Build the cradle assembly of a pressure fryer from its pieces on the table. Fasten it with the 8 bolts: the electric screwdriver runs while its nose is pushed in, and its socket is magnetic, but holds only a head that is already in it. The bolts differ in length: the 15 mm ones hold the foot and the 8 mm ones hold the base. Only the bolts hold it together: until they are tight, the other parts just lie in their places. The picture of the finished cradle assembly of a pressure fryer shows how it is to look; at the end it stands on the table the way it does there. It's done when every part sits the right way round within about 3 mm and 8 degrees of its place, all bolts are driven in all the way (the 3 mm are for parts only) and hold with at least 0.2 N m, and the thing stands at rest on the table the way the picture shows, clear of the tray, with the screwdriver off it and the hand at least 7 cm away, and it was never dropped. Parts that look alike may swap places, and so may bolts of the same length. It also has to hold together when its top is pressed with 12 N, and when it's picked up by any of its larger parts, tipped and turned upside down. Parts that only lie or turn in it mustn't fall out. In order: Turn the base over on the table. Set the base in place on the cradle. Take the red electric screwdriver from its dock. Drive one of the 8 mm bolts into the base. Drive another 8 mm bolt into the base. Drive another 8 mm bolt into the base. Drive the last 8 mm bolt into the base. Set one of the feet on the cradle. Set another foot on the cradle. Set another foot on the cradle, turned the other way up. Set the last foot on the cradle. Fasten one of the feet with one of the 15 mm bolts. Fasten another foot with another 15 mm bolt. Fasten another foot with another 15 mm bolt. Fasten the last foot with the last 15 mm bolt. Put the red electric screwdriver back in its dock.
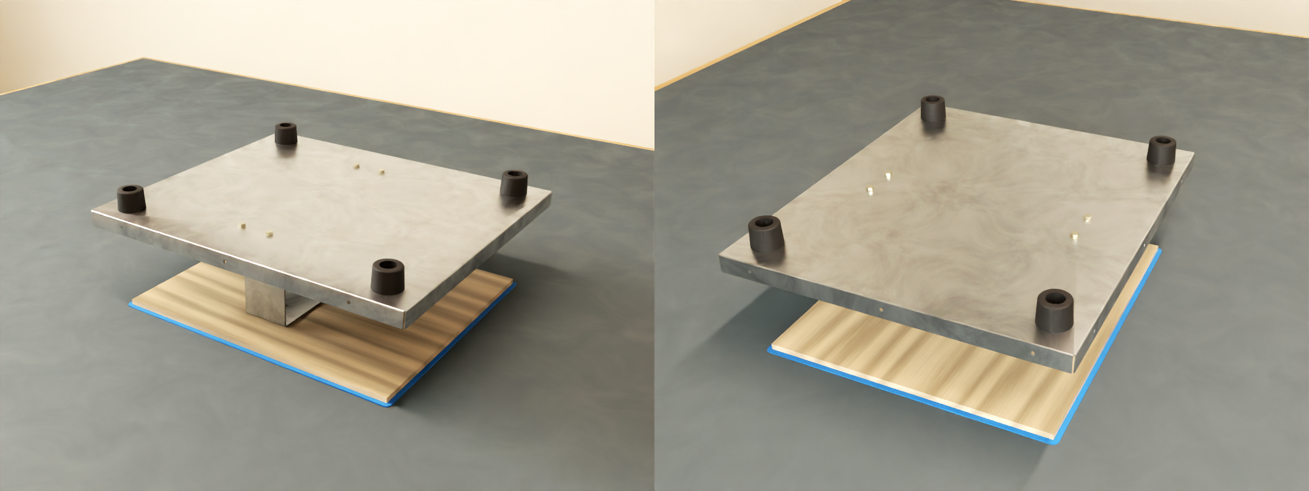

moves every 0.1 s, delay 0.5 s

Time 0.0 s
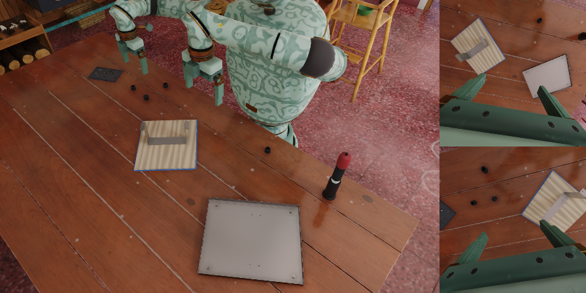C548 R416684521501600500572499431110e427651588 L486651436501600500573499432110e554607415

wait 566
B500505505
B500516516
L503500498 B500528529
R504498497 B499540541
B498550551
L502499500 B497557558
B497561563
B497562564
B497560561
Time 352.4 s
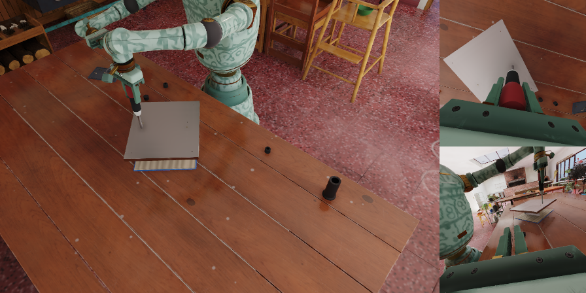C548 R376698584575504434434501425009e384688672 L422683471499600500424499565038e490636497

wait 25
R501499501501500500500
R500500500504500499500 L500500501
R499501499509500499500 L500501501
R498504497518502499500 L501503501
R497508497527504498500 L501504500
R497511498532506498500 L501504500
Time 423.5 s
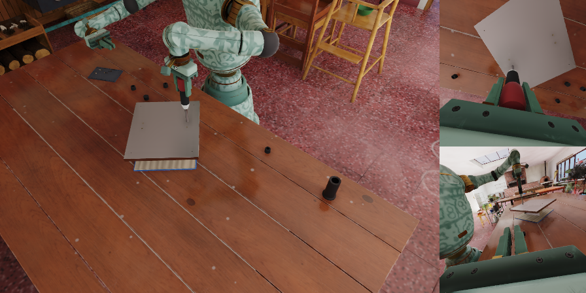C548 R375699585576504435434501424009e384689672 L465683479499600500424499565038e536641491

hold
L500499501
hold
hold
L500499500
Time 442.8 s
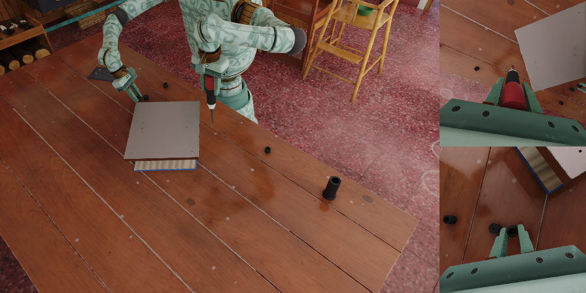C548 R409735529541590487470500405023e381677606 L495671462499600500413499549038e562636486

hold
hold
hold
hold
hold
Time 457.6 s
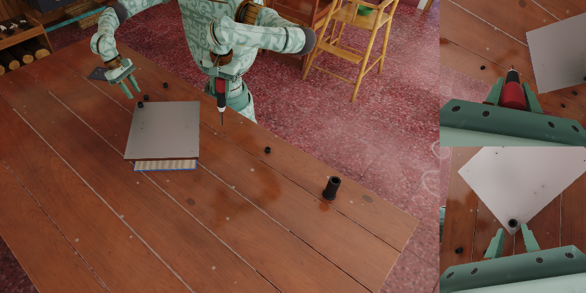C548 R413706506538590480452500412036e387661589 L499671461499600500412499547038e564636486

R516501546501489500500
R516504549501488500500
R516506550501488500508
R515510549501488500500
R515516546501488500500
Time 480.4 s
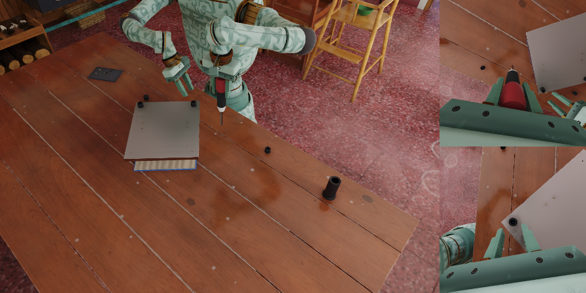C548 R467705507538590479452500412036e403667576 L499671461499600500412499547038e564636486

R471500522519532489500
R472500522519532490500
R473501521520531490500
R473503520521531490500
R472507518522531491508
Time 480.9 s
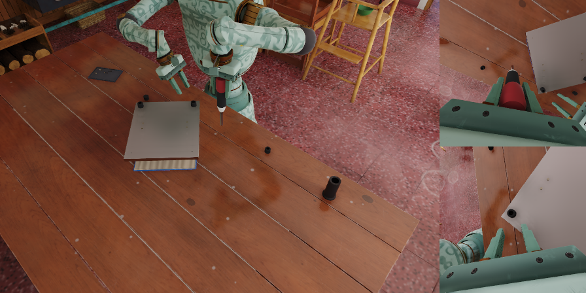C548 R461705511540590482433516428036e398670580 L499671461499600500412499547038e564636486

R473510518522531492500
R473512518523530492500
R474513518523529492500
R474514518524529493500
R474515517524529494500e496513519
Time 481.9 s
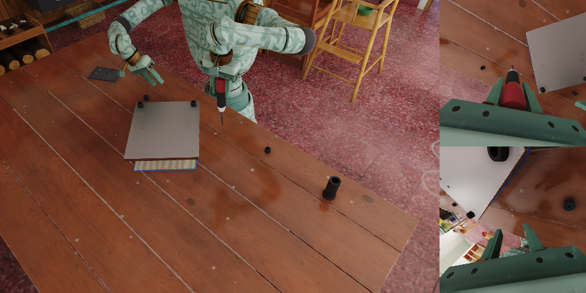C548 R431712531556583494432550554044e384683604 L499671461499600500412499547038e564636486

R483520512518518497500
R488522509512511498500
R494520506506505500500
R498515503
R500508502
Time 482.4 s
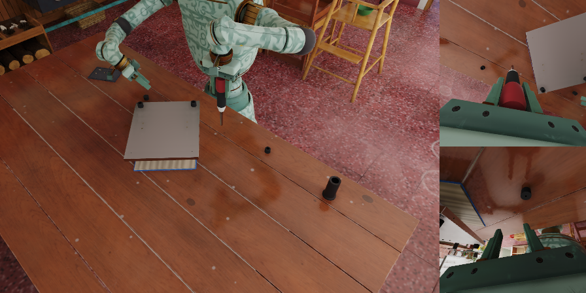C548 R418722540563578500478518596044e382689613 L499671461499600500412499547038e564636486

hold
hold
hold
hold
hold
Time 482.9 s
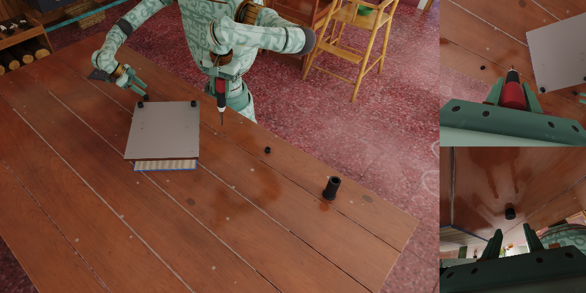C548 R412732545566576503498499600044e383692616 L499671461499600500412499547038e564636486

hold
R501500500
hold
hold
R500499501
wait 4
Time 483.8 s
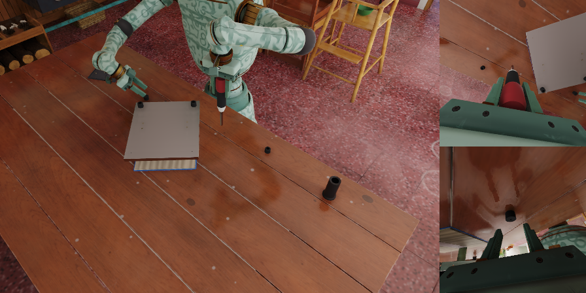C548 R412733545565576503497499600044e383692616 L499671461499600500412499547038e564636486

R500501500
R500506501
R500510501500500500497
R499512501
R499513501
R499513501500500500497
R500510501
R500505501500500500497
hold
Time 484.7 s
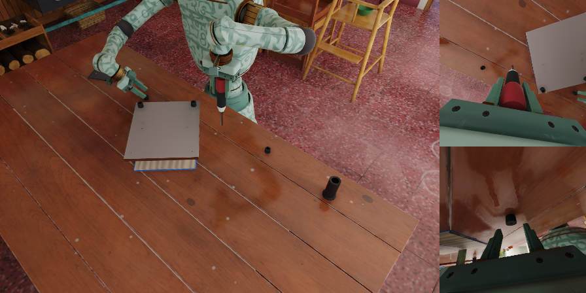C548 R412737545565576503497499600041e384693616 L499671461499600500412499547038e564636486

hold
R500499500500500500497
hold
R500499501500500500497
R500499501
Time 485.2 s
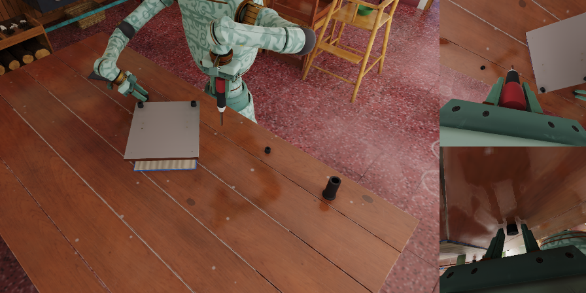C548 R412741545566575503497499600035e385695615 L499671461499600500412499547038e564636486

R500499501499500500497
hold
R500500500500500500497
hold
R501500500500500501497
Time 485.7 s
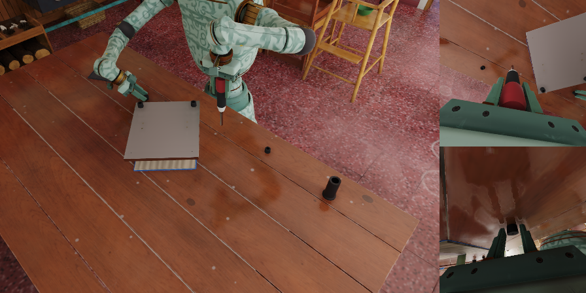C548 R412741545566575503497499600029e385694615 L499671461499600500412499547038e564636486

hold
R500500501
hold
hold
hold
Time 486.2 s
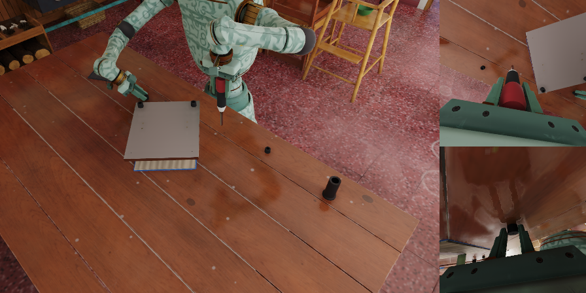C548 R412741545565576503497499600023e385694615 L499671461499600500412499547038e564636486

hold
hold
R500498501500500500500
R500492500
R501487500
R501484500
R501487500
R501492500
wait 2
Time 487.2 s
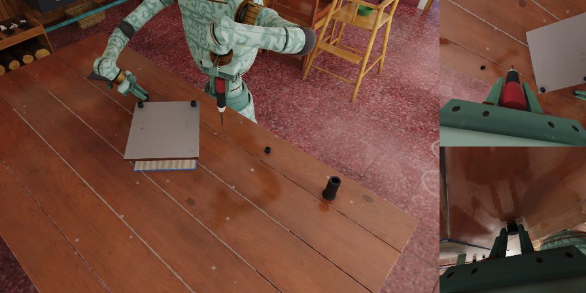C548 R411739545565576502497499600023e384694616 L499671461499600500412499547038e564636486

hold
hold
hold
R500496501
R500490501
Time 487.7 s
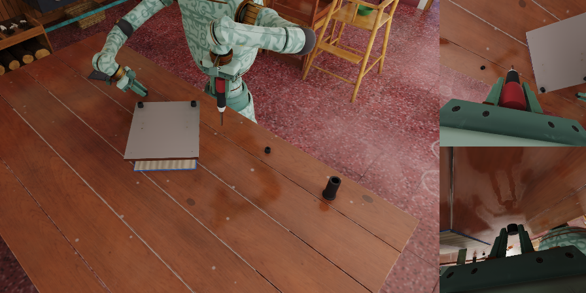C548 R412735545565576502497499600023e383692616 L499671461499600500412499547038e564636486

R501480501
R501467500e496491499
R501459500
R501457501
R501463502
R500474501
R500485500
hold
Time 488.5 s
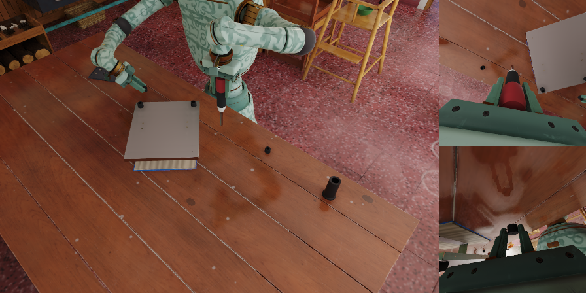C548 R412727545565576502497499600023e382690616 L499671461499600500412499547038e564636486

R501498500
hold
hold
hold
B501502502
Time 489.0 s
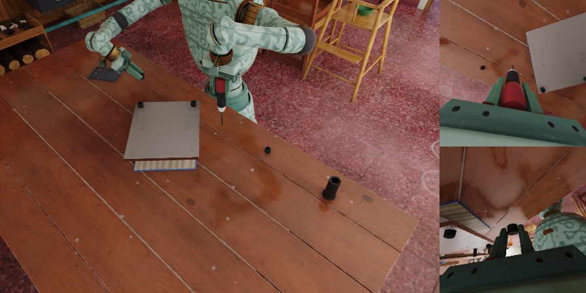C548 R412710545565576502497499600023e379683615 L499671461499600500412499547038e564636486

B502508512
B505517526
B508526541
B510535554
B511542564
B512546570
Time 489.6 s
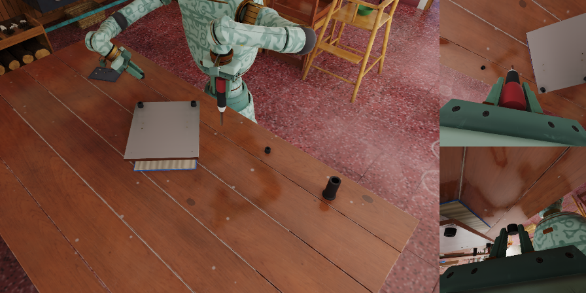C548 R412710544565576503497499600023e379683614 L499670460499600500411499546038e564636486

B512547573
B512546572
B512543567
B511537557
B509530546
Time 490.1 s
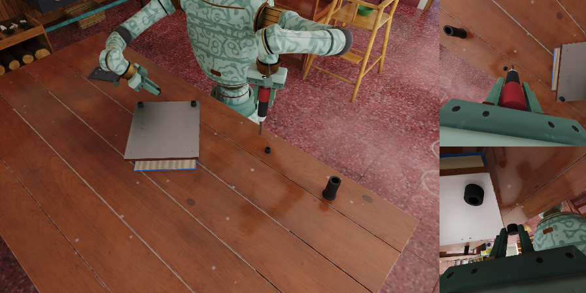C548 R441710509563576516476499597023e394683570 L544671445499600500404499527038e602636484

B506520531
B503510515
hold
hold
hold
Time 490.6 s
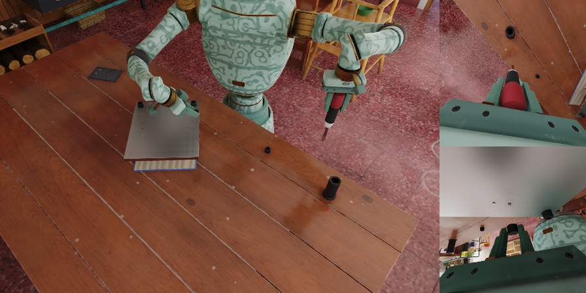C548 R477710480558576530456499590023e415683533 L591671440499600500400499506038e636636489

hold
hold
hold
hold
hold
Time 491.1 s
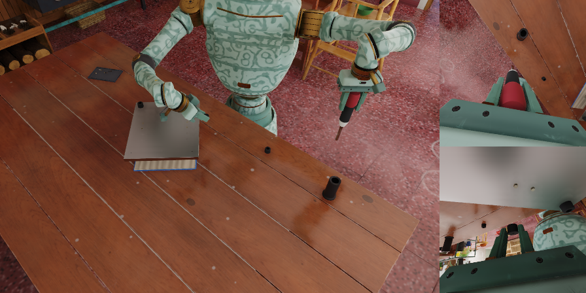C548 R484710476557576532452499588023e423683523 L599670440499600500400499502038e646636492

hold
hold
hold
hold
hold
hold
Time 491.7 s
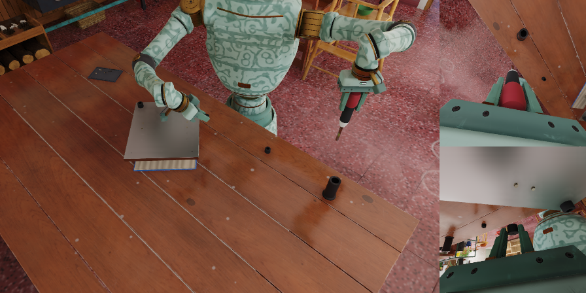C548 R484710476557576532452499588023e423683523 L599671440499600500400499502038e646636492

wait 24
R498499501497499499500
R495498501493497498500
R490498501485492497500
R484498500476488497500
R480498500470485497500
R477497499467483498500
R476497499466482500500
R476497500467481502500
R475497499467481504500
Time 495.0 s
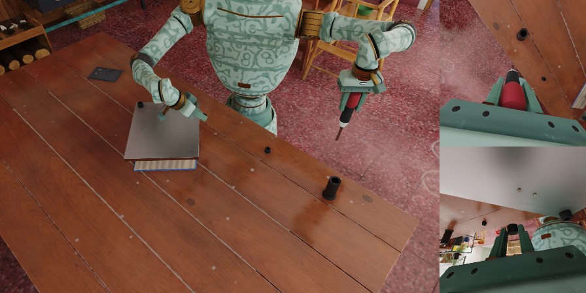C548 R481710476557578524446514583023e420683526 L599671440499600500400499502038e646636492

R475497499467481506500
R476499499467482508500
R477500499468482511500
R477502499468482513500
R476503499469482515500e491499535
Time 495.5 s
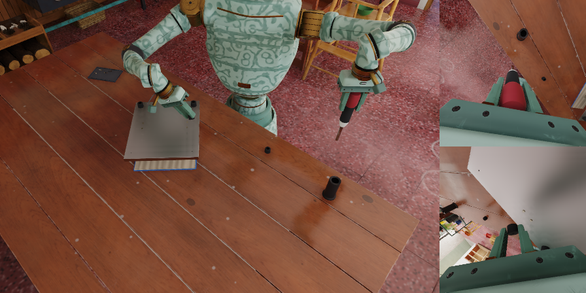C548 R467708475554583489423554533023e407682544 L599671440499600500400499502038e646636492

R475503500470483517500
R475503500472484519500
R478506501477487517500
R483511501483491512500
R490513501491496507500
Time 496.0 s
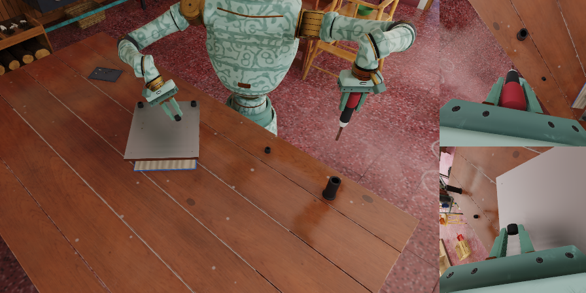C548 R455709474546578458411538475023e400681562 L599671440499600500400499502038e646636492

R495514501497499503500
R499512501
R501509502
R501505502
R500503501500500500500
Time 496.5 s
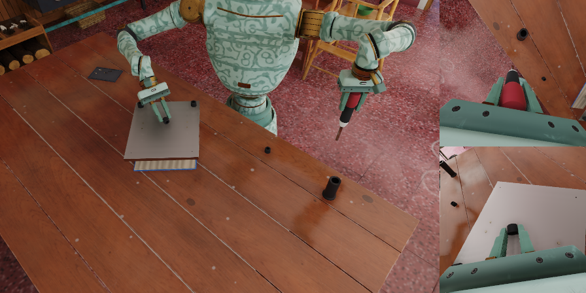C548 R445712474538570439414502449023e398678574 L599671440499600500400499502038e646636492

hold
hold
hold
hold
hold
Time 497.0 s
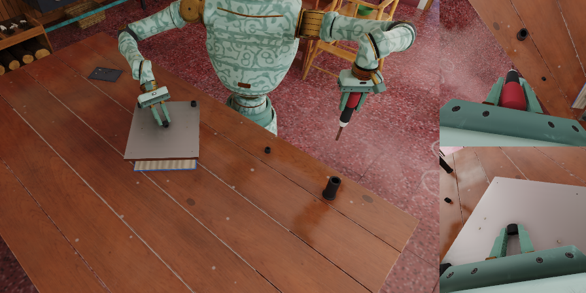C548 R445716474537569438414500449023e398679576 L599670440499600500400499502038e646636492

R500503501501500500509
R500501501
R500497500
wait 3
R500499501501500500500
R500499501506500504500
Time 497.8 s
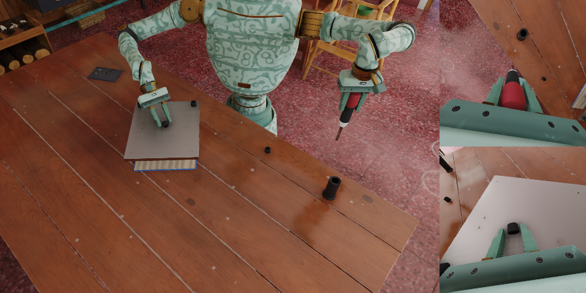C548 R445717474537570439414500449032e398679576 L599671440499600500400499502038e646636492

R500499501513500508500
R501498500518500511500
R501498500521500512500
R500499500523500514500
R500499501525500516500
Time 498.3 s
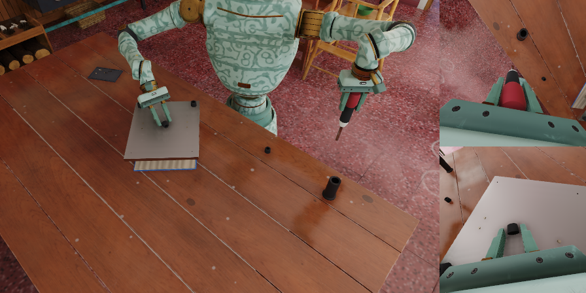C548 R445716474536571440414501449032e398679574 L599671440499600500400499502038e646636492

R500499501526500517500
R500499501527500517500
R500499501528500517500
R500499501528500517500e529466446
R501500500527500517500
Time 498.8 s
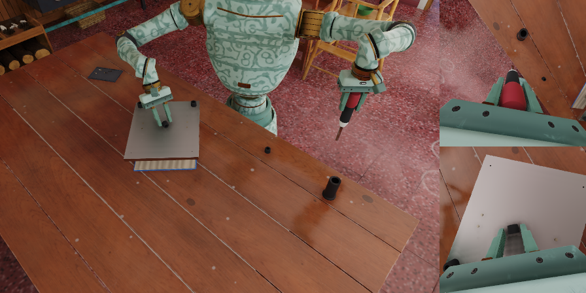C548 R445716474522591465414500449032e400678557 L599671440499600500400499502038e646636492

R500500500526500516500e539465454
R500500501524500515500
R499499501521500514500e543477466
R500500501518499512500
R499499501514499509497
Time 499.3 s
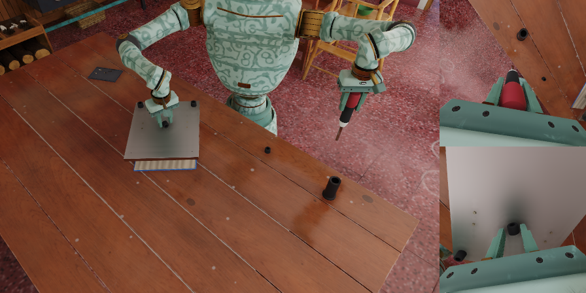C548 R445717474489598518414500448032e414661524 L599671440499600500400499502038e646636492

R500500501507500505500
hold
R499500501500500500497
hold
R500500501500500500497
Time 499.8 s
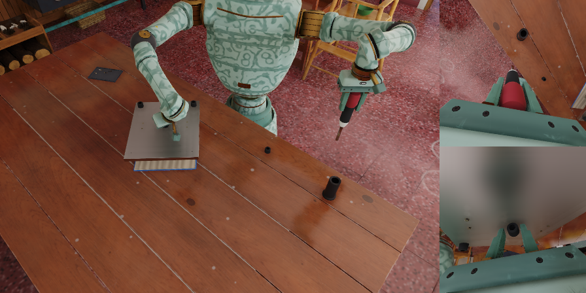C548 R445717474469580552414500448032e432651509 L599671440499600500400499502038e646636492

hold
R500499501500500500497
hold
hold
hold
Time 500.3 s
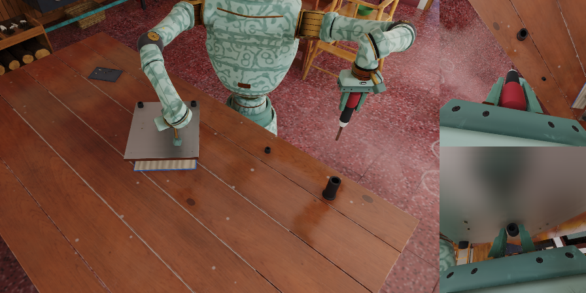C548 R445717475465575557414500448023e437651506 L599671440499600500400499502038e646636492

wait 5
R500499501
R500494500
R501489499499500499500
R504490496496499492500
R507494493492498485500
R511498489488496477500
R514499485484495472500
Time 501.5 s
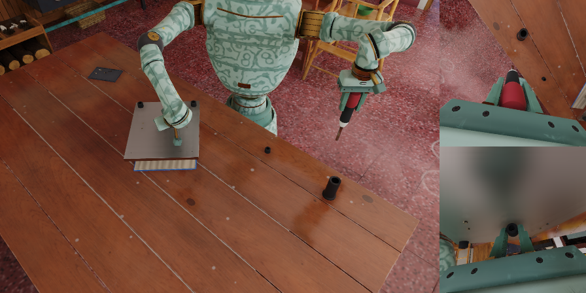C548 R445716475465575557414500448023e437650506 L599671440499600500400499502038e646636492

R515498482481495470500
R515497481479495471500
R516498480477494472500
R517499479476494472500
R517500478475494473500
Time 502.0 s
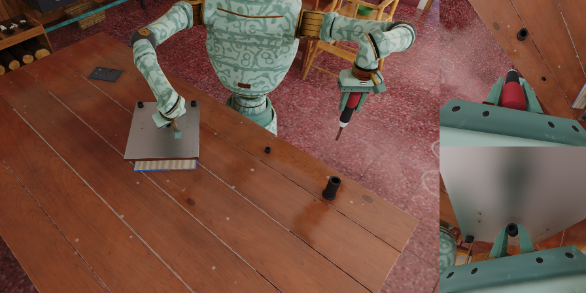C548 R450714469488590542420516442023e427651512 L599671440499600500400499502038e646636492

R516500479473494475500e486537526
R515500479471495476500
R513501479471496477500
R511502481472497480500
R510502484475498484500
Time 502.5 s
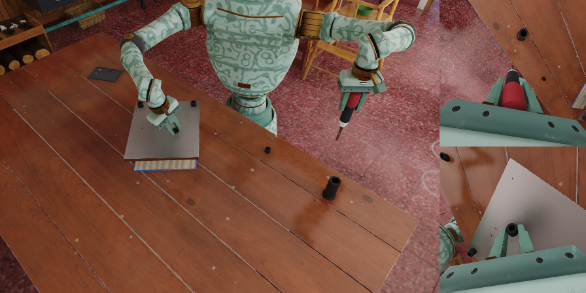C548 R458713458534594504439525425023e415664524 L599671440499600500400499502038e646636492

R506504490483499490500
R504505496491500495500
hold
R501501500499500499500
hold
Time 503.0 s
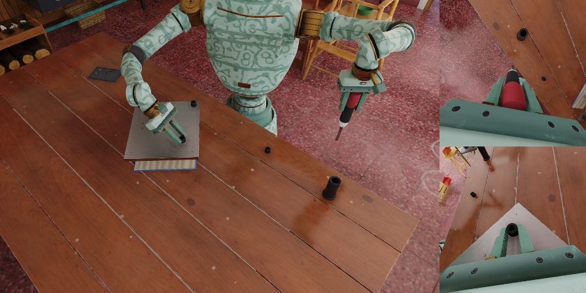C548 R464713448564571469451507413023e412680534 L599671440499600500400499502038e646636492

hold
hold
hold
hold
hold
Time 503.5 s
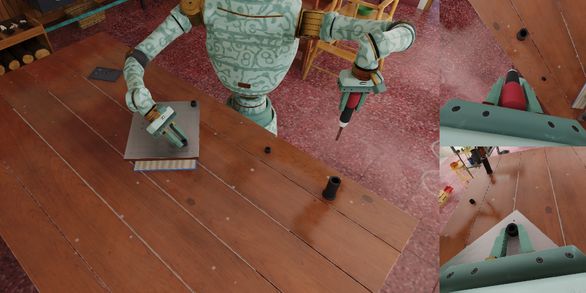C548 R466714446569562462451500413023e413686538 L599671440499600500400499502038e646636492

hold
R500499501
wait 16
R502500500
R506502497
R510503495
R513503493
R513504493
R512504494
R508503495
R503502497
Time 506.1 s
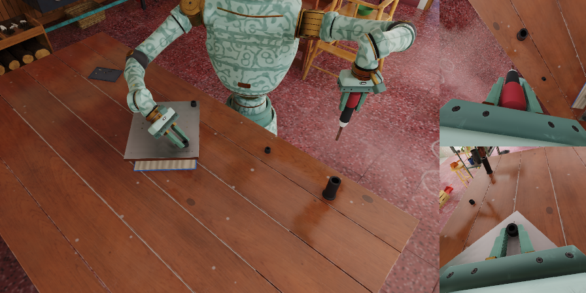C548 R467715445569562462451500413023e413687537 L599671440499600500400499502038e646636492

R501501499
R500501500
hold
hold
hold
